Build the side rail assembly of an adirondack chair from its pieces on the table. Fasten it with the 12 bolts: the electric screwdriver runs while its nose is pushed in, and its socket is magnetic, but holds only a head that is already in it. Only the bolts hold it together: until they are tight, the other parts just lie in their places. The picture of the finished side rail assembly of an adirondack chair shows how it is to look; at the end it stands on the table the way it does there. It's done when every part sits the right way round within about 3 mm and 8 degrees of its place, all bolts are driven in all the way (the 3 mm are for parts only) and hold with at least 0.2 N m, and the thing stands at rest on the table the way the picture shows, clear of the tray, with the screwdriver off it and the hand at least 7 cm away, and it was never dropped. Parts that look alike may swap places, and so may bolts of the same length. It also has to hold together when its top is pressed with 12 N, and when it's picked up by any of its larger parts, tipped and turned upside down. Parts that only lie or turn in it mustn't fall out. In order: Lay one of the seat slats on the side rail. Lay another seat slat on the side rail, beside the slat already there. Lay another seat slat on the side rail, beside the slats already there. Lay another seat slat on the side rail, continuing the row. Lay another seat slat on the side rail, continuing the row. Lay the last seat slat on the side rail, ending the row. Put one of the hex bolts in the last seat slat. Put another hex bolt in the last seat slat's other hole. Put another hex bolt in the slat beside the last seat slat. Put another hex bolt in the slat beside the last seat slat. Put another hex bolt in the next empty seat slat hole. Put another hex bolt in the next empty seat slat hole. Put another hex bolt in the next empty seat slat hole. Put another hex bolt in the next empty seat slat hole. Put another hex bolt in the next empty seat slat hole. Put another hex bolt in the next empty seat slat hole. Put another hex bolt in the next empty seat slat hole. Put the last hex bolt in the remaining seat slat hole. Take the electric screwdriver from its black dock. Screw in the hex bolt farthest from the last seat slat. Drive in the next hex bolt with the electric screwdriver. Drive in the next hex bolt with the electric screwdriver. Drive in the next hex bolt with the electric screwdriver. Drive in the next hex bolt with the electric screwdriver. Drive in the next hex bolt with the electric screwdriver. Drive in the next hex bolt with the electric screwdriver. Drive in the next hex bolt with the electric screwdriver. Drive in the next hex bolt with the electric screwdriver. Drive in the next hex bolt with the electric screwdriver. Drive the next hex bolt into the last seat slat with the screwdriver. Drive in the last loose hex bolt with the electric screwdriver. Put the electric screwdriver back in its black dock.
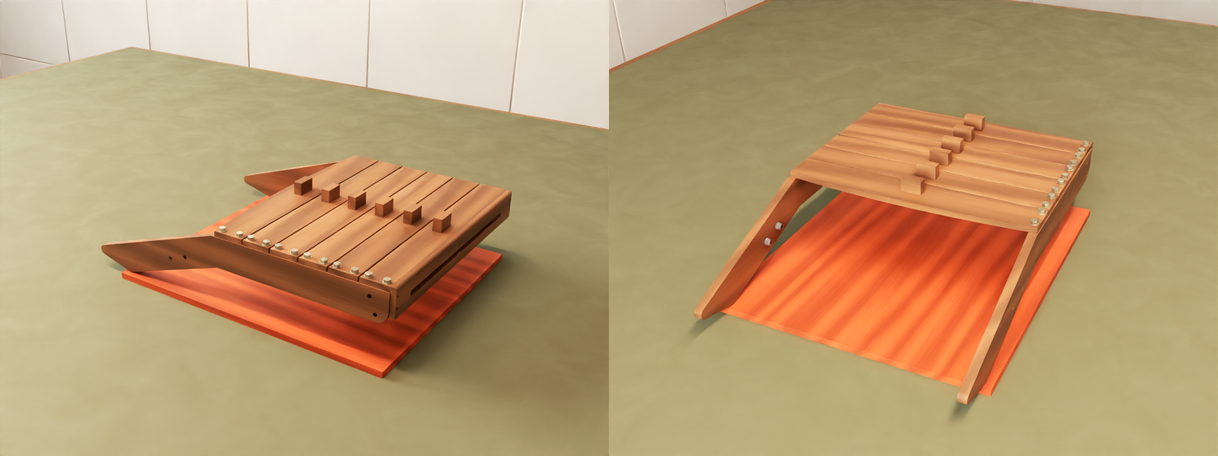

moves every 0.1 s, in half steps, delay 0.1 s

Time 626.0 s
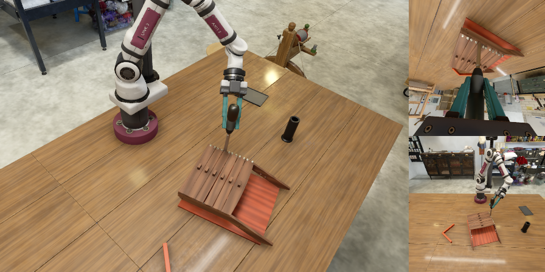C546 R531656413498569428600501498029

hold
hold
hold
hold
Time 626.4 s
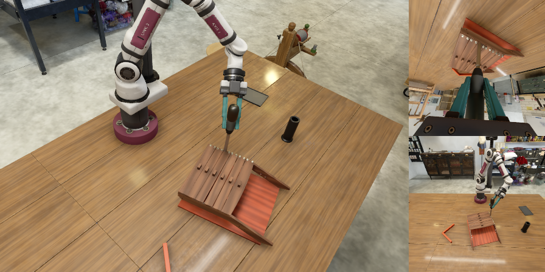C546 R531656413498569428600501498029

hold
R499506498
hold
hold
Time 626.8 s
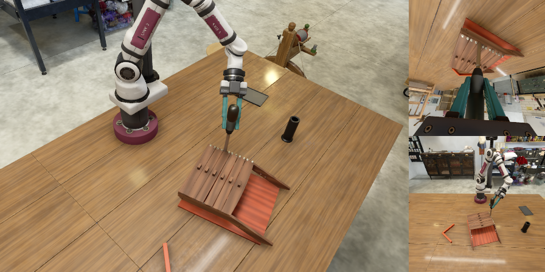C546 R531657413498569428600501498029

hold
R500506500
hold
hold
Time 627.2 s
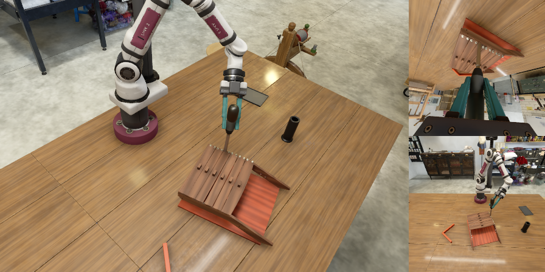C546 R531657413498569428600501498029

hold
R499506498
hold
R500506500
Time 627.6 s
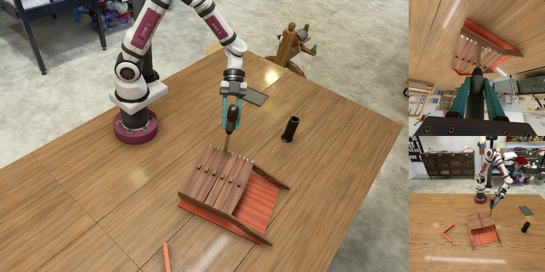C546 R531657413498569428600501498029

hold
hold
hold
hold
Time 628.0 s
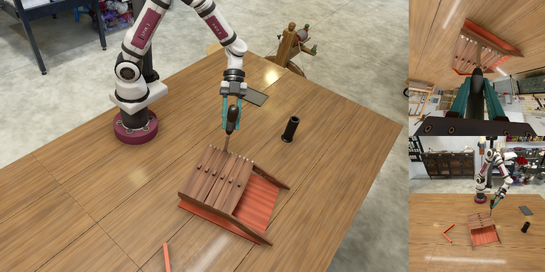C546 R531657413498569428600501498029

hold
hold
R499506498
hold
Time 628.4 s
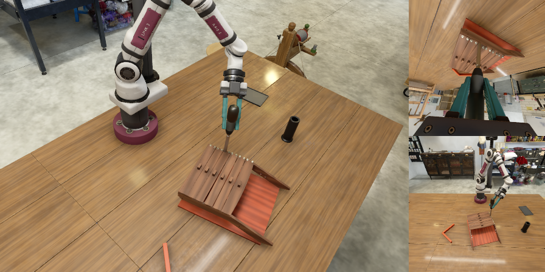C546 R531657413498569428600501498029

hold
R500506500
hold
hold
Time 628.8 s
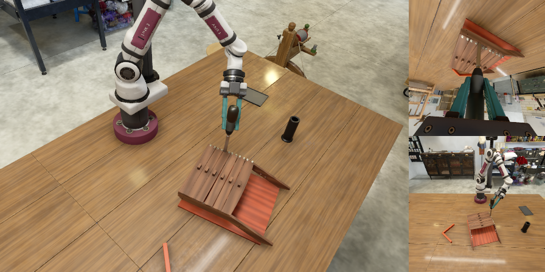C546 R531657413498569428600501498029

hold
hold
hold
hold
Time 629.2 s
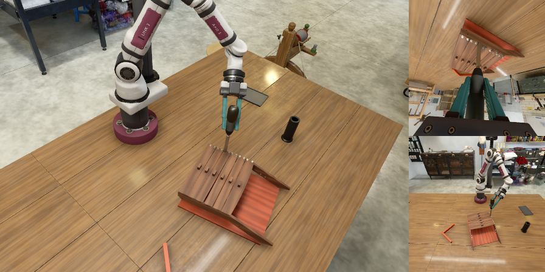C546 R531657413498569428600501498029

hold
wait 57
R500502500
R500498500
R500496504500500500500
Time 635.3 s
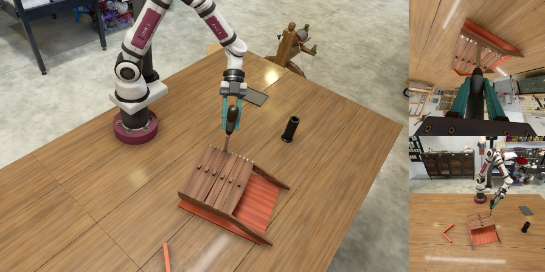C546 R531657413498569428600501498029

R500498509496500500500
R501500513491500500500
R501500518488500500500
R501500518487500501500
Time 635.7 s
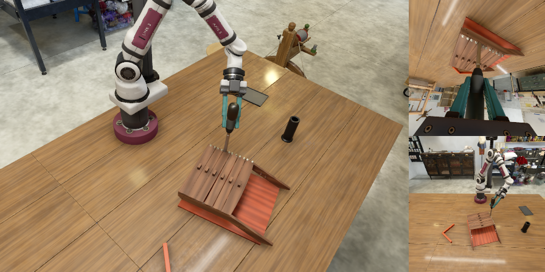C546 R531656415498565424600501498029

R499500519487500501500
R499502519486500499500
R500502521484500500500
R502502520485500502500
